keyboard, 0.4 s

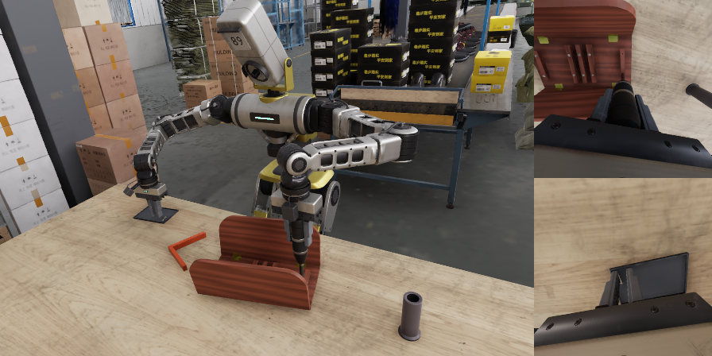R -478 663 1157, 0 100 0, -92 0 39, 14. L 29 519 728, 0 100 0, 86 0 -51, 37. Base. Camera 1462, -4 43 90, 100 10 0

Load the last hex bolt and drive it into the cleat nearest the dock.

R> d5 f16 w12 L> x37
